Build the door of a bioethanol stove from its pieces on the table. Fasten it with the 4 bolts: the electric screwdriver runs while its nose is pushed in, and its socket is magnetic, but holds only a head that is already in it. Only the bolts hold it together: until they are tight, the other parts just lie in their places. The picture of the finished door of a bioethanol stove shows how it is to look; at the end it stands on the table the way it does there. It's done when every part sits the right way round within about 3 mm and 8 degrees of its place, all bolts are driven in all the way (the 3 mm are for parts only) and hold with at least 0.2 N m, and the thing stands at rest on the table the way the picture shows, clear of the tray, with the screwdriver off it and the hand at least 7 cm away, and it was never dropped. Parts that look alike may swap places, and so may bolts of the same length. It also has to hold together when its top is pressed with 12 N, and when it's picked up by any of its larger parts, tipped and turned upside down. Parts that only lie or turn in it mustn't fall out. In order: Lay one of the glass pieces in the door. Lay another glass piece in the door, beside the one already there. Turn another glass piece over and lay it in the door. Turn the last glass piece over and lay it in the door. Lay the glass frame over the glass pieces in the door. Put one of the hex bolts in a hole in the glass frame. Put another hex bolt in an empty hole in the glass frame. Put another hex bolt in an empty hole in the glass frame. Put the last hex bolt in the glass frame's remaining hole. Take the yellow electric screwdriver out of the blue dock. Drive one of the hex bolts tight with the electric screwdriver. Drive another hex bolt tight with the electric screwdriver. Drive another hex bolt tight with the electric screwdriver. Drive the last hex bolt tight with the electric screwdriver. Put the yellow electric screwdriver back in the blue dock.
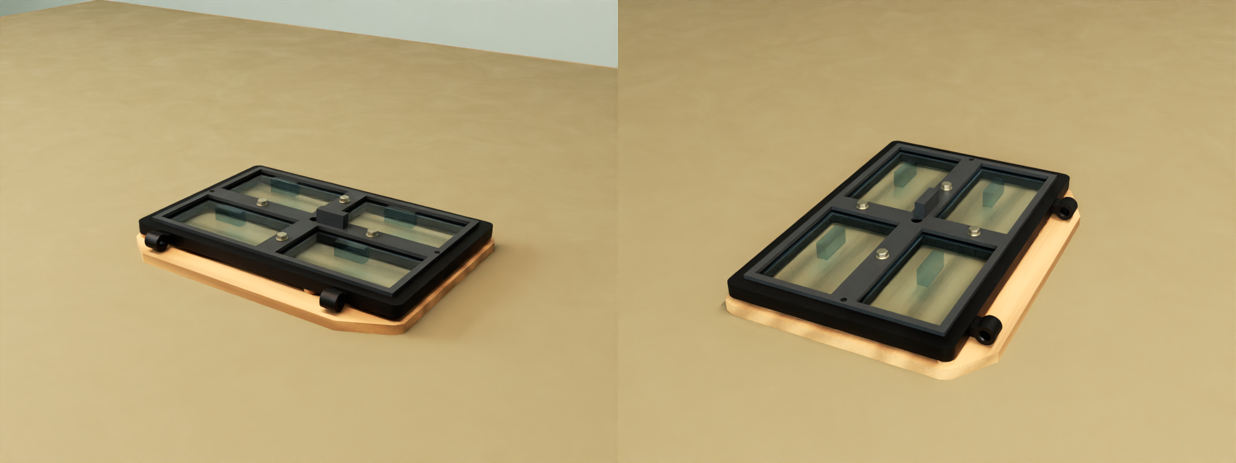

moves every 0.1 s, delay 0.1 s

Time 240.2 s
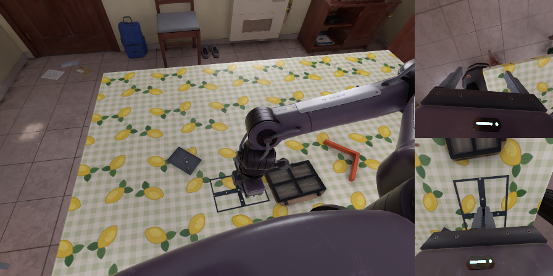C555 R538655306499600500522500402005e606554308 L379644238500600501518499598098e387528180 E480555

R543499514
R543499514500499500500
R544500515
R544501515
R543503515500499500500
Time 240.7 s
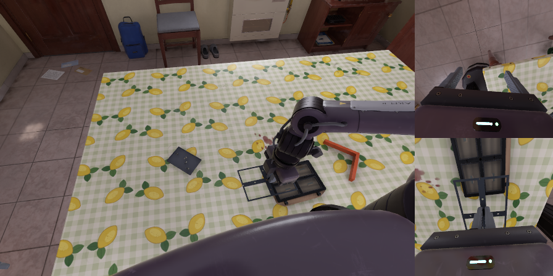C555 R562655315499600500523500403005e622552287 L379644238500600501518499598098e386528180 E480555

R544505515
R545506515500499500500
R540507513
R534509510
R525511508
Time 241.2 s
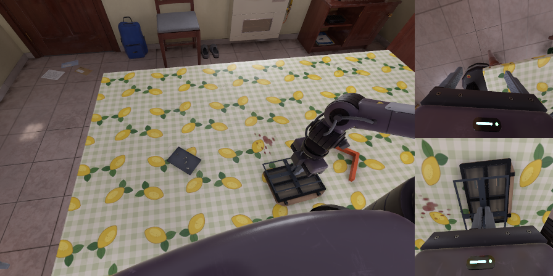C555 R584659323499600499524499403005e627551276 L379644238500600501518499598098e386528180 E480555

R516511505500499500500
R507509502
R501506500501500500500
hold
hold
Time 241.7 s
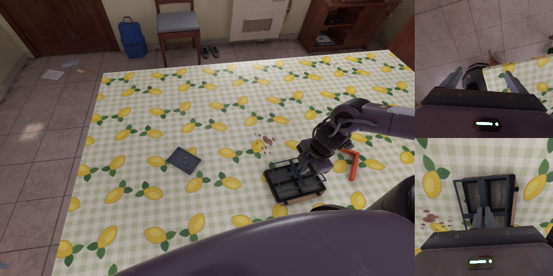C555 R588663324499600499525500403005e627551277 L379644238500600501518499598098e386528180 E480555

hold
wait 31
R500500498
R499502495
R499505491
R500508489
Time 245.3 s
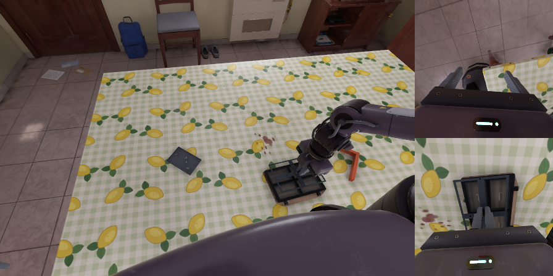C555 R587664323499600500525500403005e627551277 L379644238500600501518499598098e386528180 E480555

R500508490
R499506493
R499505497
R499503499
R500502500
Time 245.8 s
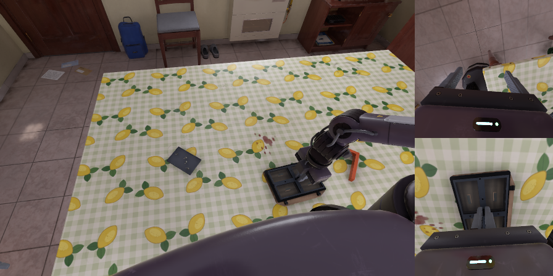C555 R587668320499600499525500403005e626551277 L379644238500600501518499598098e386528180 E480555

R500501501
hold
R499500500
hold
R500499499
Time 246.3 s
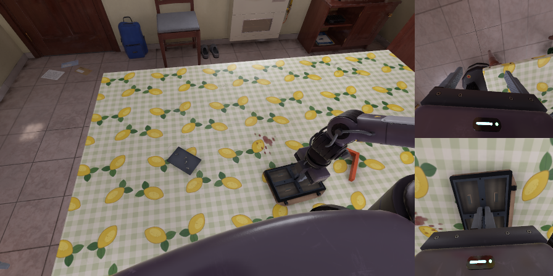C555 R587669320499600499525500403005e626552278 L379644238500600501518499598098e386528180 E480555

R500499498
R500499497
R501499497
R502500498
R502500499
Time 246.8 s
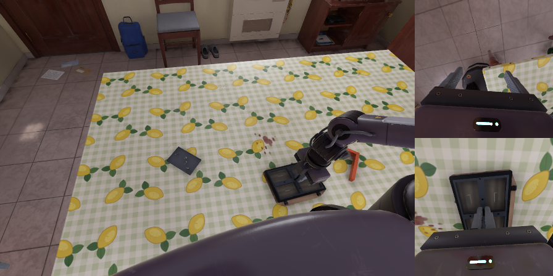C555 R587669320499600500525500403005e626551277 L379644238500600501518499598098e386528180 E480555

R502500500
R502500501
R501500501
hold
R501500500
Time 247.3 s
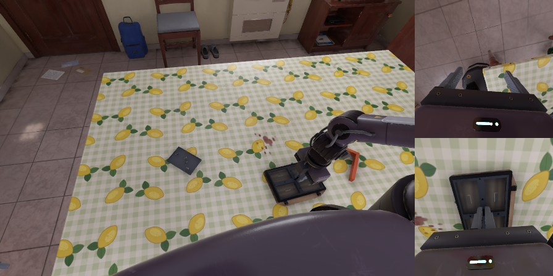C555 R587669320499600500525500403005e626552278 L379644238500600501518499598098e386528180 E480555

R501501499
R501501498
hold
hold
R501501499500500500500
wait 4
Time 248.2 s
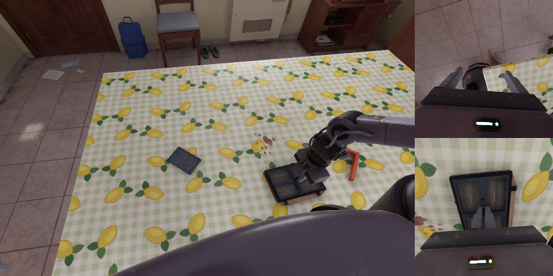C555 R587669320500600500525500403005e626552278 L379644238500600501518499598098e386528180 E480555

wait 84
R501501499500500500521
hold
hold
hold
R501501499
hold
hold
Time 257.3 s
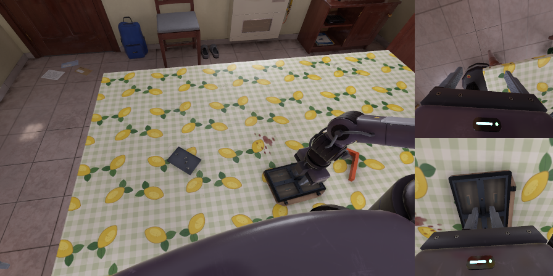C555 R587669320500600500525500403026e626552278 L379644238500600501518499598098e386528180 E480555

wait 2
R500499500
R500497500
R499491500
R497486499
R491483501
R483482505500499500500
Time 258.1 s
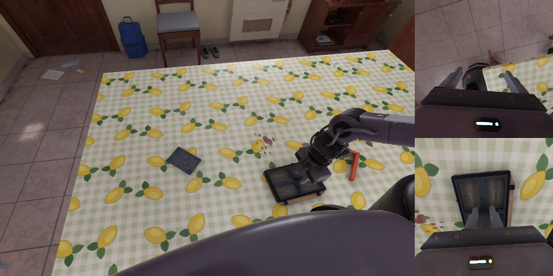C555 R586665320500600500525500403026e627551276 L379644238500600501518499598098e386528180 E480555

R473484508500498500500
R464488510500497500500
R458490512500497500500
R456490512500497500500
R455491512500497500500e476501540
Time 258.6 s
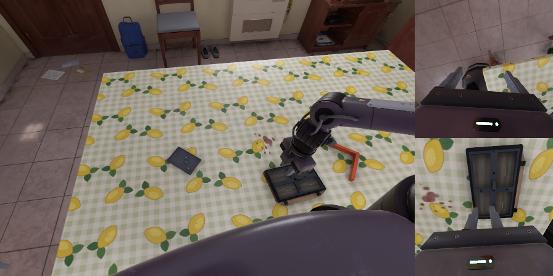C555 R568658325500600500529500404026e620553290 L379644238500600501518499598098e386528180 E480555

R454493512500497500500
R454494514500497500500
R453496513500497500500
R453498513500497500500
R454498512500497500500e460501531
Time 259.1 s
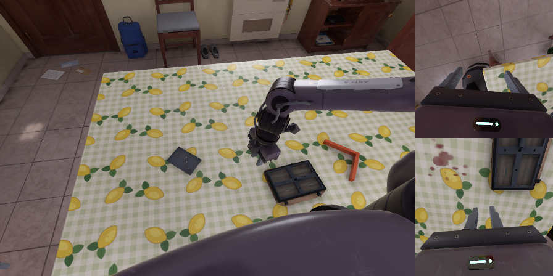C555 R542655333500600500535500406026e602554311 L379644238500600501518499598098e386528180 E480555

R455500512500496501500
R455501512501496501500
R455503511501497500500
R455504512500497500500
R455506512500497500500
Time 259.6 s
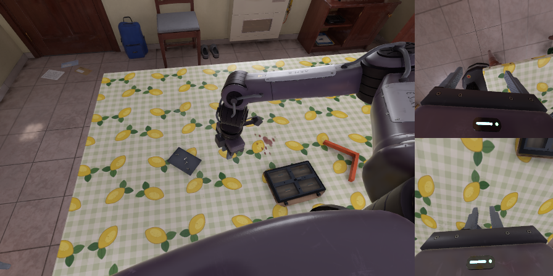C555 R517656339500600500541500409026e579557323 L379645238500600501518499598098e386528180 E480555

R455507512500497500500
R460508511500497501500
R466509509501497501500
R475507507
R484504504
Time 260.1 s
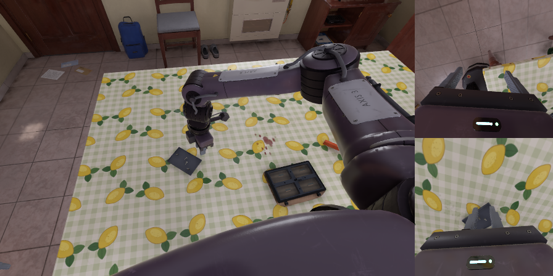C555 R495661345500600500546500411026e558561326 L379645238500600501518499598098e387528179 E480555

R492502501500499500500
R498500500
hold
hold
hold
